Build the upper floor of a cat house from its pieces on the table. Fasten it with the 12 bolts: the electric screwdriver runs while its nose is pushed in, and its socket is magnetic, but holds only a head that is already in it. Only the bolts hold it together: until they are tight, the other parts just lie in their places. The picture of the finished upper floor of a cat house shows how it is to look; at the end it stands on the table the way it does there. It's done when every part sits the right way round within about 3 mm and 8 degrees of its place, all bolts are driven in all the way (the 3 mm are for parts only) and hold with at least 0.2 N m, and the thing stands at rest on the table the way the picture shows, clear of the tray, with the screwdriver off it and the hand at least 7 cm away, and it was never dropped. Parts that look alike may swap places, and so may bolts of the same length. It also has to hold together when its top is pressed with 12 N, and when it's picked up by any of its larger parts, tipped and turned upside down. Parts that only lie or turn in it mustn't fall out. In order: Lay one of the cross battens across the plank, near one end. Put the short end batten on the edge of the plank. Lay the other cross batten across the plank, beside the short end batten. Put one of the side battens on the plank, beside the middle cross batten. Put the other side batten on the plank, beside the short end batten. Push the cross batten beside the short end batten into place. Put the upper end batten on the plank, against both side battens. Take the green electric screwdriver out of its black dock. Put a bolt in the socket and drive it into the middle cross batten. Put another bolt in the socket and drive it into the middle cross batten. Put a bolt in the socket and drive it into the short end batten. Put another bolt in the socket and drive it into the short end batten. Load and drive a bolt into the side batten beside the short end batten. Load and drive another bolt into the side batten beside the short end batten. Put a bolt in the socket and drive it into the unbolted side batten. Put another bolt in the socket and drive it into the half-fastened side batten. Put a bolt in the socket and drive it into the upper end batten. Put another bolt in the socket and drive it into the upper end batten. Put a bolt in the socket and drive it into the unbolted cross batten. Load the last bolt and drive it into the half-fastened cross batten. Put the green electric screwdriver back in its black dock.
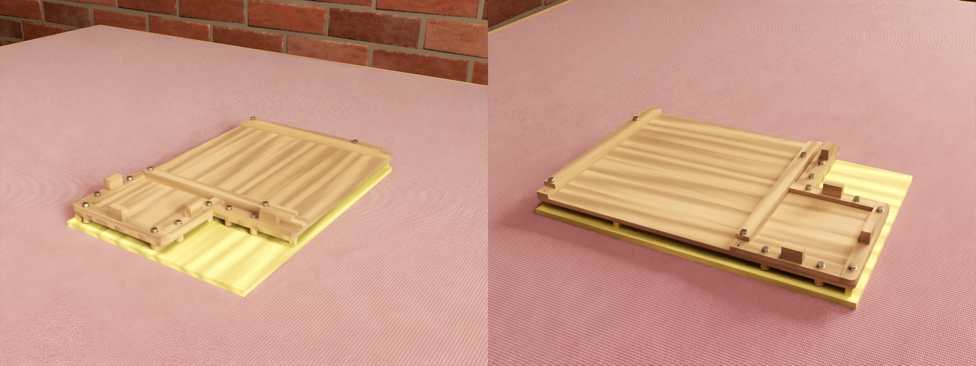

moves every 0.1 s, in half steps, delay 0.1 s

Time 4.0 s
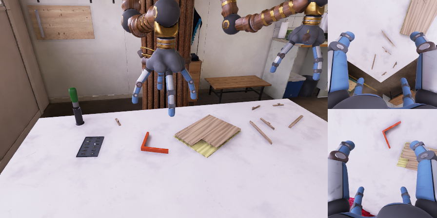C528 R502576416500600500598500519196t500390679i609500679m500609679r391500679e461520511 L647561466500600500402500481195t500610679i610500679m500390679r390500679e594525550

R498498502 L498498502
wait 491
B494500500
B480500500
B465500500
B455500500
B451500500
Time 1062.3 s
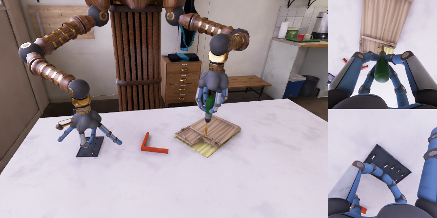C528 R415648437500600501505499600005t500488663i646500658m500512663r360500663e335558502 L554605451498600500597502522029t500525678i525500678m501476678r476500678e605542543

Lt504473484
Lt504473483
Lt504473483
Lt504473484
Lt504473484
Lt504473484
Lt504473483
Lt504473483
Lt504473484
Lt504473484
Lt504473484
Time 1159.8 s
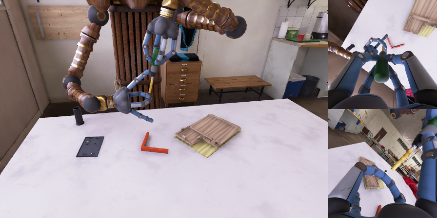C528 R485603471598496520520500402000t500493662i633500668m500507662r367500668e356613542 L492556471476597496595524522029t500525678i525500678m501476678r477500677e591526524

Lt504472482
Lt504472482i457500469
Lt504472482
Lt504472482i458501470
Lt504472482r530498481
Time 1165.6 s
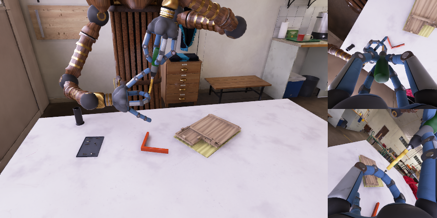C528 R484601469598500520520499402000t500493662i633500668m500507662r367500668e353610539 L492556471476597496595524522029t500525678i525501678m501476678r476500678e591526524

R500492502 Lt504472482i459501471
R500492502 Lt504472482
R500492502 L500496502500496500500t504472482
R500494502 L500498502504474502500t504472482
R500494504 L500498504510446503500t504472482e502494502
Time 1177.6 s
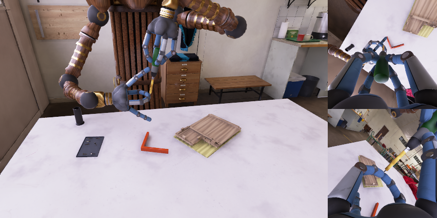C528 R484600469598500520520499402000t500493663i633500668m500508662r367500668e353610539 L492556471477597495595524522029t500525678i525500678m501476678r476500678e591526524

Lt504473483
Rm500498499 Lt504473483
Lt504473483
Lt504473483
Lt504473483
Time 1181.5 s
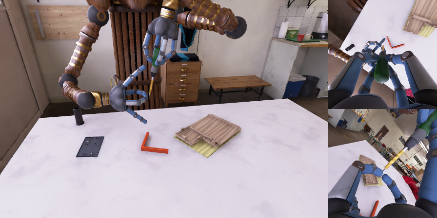C528 R481600468598500520520499402004t500488662i643500660m500512662r355500658e352610540 L492556471476597495594524522029t500525678i525501678m501476678r476500678e592526525

R434514481497496525500 L510504499t504473483
R431520479496494537500r497500497 L519514492500500498500t504473483
R431528479493492549500e442424444 L535528484502500496500t504473483
R431536477492492559500e451418437 L548540479501500492500t504473484i457500469
R429540473491494563500 L558550474499500492500t504473484
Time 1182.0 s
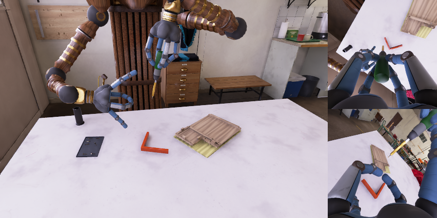C528 R462607463593528523523501403004t500488662i645500657m500512662r357500660e337597533 L496560469478598496595522522029t500525678i525501678m501476678r476500678e593528526

R427540474489496566500 L561552469499500492500t504473484e514516517
R427538474487498566500 L565554469501498490500t504473483i457500468
R427538478487498564500 L565556471501498490500t504473483
R427540478487500564500e487402437 L563558469501500490500t504473483
R427540474483502566500 L563552465501500492500t504473484e504510504
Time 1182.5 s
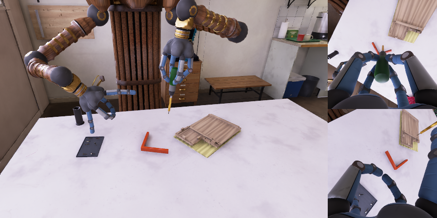C528 R440620455559578520524506403004t500488662i646500657m500512662r356500660e326569517 L514576460487599497596514523029t500525678i525501678m501476678r476500678e597533531

R427542474481504562500 L565548465501500492500t504473484i457500469r530499482
R429542477480504558500e519432454 L567550467501500490500t504473483
R429548477483502548500 L559550472501500492500t504473483
R429560475487502534500e514482482 L550542477501500494500t504473483i457500468
R435564479494502519500 L539536484t504473483
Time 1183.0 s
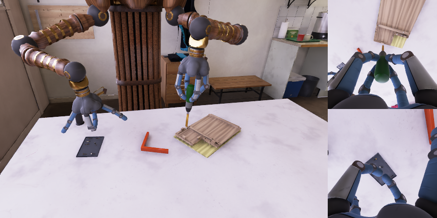C528 R419632447513599505519502402004t500488662i646500657m500512662r356500660e327549505 L530591450494600500597506523029t500525678i525501678m501476678r476500678e598536533

R446554484497500508500 L527526489500498496500t504473484
R461542490 L519522494t504473484i457500469m500538473
R473526495 L516514496t504473484
R484514500 L514510497t504473483i457500468
L508504497t504473483
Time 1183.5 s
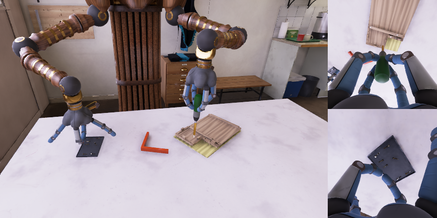C528 R404647442500600501518500402004t500488662i646500657m500512662r356500660e325552507 L539600446497600501597503523029t500525678i525501678m500476678r476500678e598539533

L504500500t504473483
Lt504473483
Lt504473483r530499481
Lt504473483
Lt504473483m501538473
Lt504473483
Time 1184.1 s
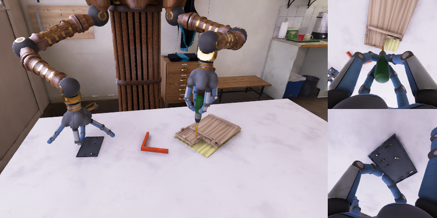C528 R403648442500600500518500402004t500488662i646500657m500512662r356500660e325553508 L541602445497600501597503523029t500525678i525500678m500476678r476500678e598540534

Lt504473483
Lt504473483i457500469
Lt504473483
Lt504473483
Lt504473483
Lt504473483
Lt504473483
Lt504473483
Lt504473483
Lt504473483
Lt504473483
Lt504473483
Lt504473483
Lt504473483
Lt504473483i457501469
Lt504473483
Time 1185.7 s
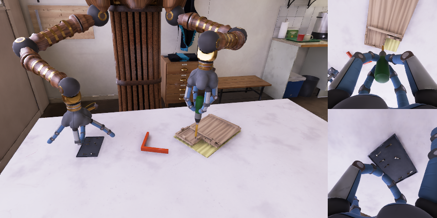C528 R403648442500600500518500402004t500488662i646500657m500512662r356500660e325553508 L541602445497600501597503523029t500525678i525500678m500476678r476500678e598540534

Lt504473483
Lt504473483i458500469
Lt504473483
Lt504473483
Lt504473483i457501469
Lt504473483
Lt504473483
Lt504473483i458500469
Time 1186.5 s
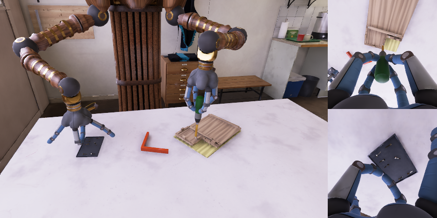C528 R403648442500600500518500402004t500488662i646500657m500512662r356500660e325553508 L541602445497600501597503523029t500525678i525500678m500476678r476500678e598540534

Lt504473483
Lt504473483
Lt504473483i457501469
Lt504473483
Lt504473483
Lt504473483i458500469
Lt504473483
Lt504473483
Lt504473483i457501469
Lt504473483
Lt504473483
Lt504473483i458500469
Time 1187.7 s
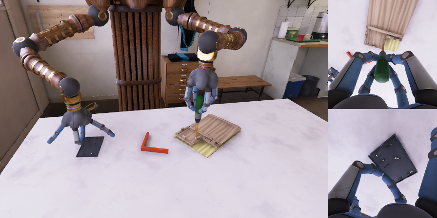C528 R403648442500600500518500402004t500488662i646500657m500512662r356500660e325553508 L541602445497600501597503523029t500525678i525501678m500476678r476500678e598540534

Lt504473483
Lt504473483m502538473
Lt504473484i457501469r531498481
Lt504473483
Lt504473483i458500470
Lt504473483r531499481
Lt504473484
Lt504473484m501538474
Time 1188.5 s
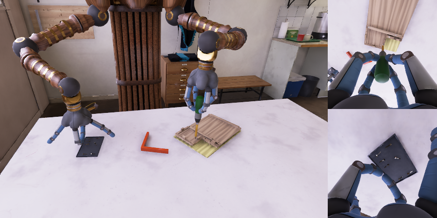C528 R403648442500600500518500402004t500488662i646500657m500512662r356500660e325553508 L541602445497600501597503523029t500525678i525501678m501476678r476500678e598540534

Lt504473483
Lt504473483
Lt504473483
Lt504473483
Lt504473483
Lt504473483
Lt504473483r531500480
Lt504473483
Lt504473483
Lt504473483
Lt504473483
Lt504473483m500538474
Lt504473483
Lt504473483
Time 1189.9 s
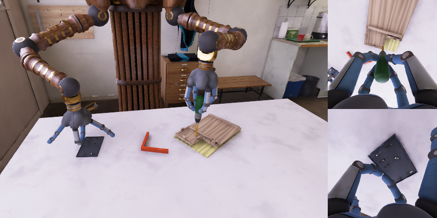C528 R403648442500600500518500402004t500488662i646500657m500512662r356500660e325553508 L541602445497600501597503523029t500525678i525501678m501476678r476500678e598540534

Lt504473483i458500469
Lt504473483
Lt504473483
Lt504473483
Lt504473483
Lt504473483
Lt504473483m501538474
Lt504473483
Lt504473483r531499480
Lt504473483
Lt504473483
Lt504473483
Lt504473483
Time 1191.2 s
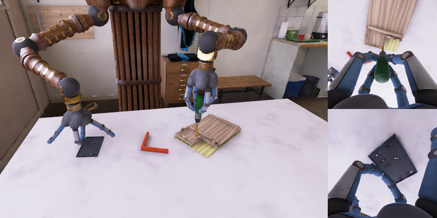C528 R403648442500600500518500402004t500488662i646500657m500512662r356500660e325553508 L541602445497600501597503523029t500525678i525500678m500476678r476500678e598540534

Lt504473483
Lt504473483
Lt504473483
Lt504473483
Lt504473483
Lt504473483
Lt504473483
Lt504473483
Lt504473483
Lt504473483
Lt504473483
Lt504473483
Lt504473483
Lt504473483
Lt504473483
Lt504473483
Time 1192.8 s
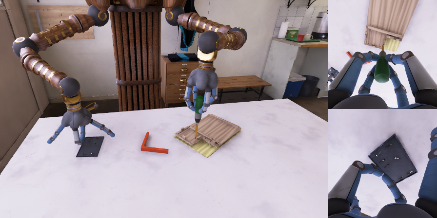C528 R403648442500600500518500402004t500488662i646500657m500512662r356500660e325553508 L541602445497600501597503523029t500525678i525500678m500476678r476500678e598540534

Lt504473483
Lt504473483
Lt504473483i458500470
Lt504473483
Lt504473483
Lt504473483
Lt504473483
Lt504473483
Lt504473483
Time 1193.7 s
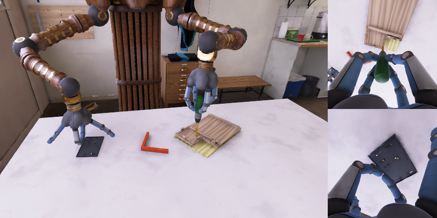C528 R403648442500600500518500402004t500488662i646500657m500512662r356500660e325553508 L541602445497600501597503523029t500525678i525500678m500476678r476500678e598540534

Lt504473483
Lt504473483
Lt504473483
Lt504473483
Lt504473483
Lt504473483
Lt504473483
Lt504473483
Lt504473483
Lt504473483
Lt504473483
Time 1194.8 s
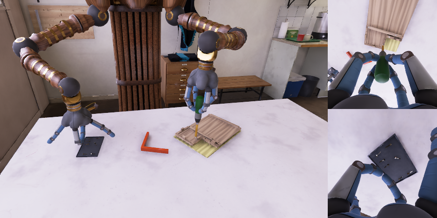C528 R403648442500600500518500402004t500488662i646500657m500512662r356500660e325553508 L541602445497600501597503523029t500525678i525500678m500476678r476500678e598540534

Lt504473483
Lt504473483
Lt504473483
Lt504473483
Lt504473483
Lt504473483
Lt504473483
Lt504473483r532499479
Lt504473483
Lt504473483
Lt504473483
Lt504473483
L500500502t504473483
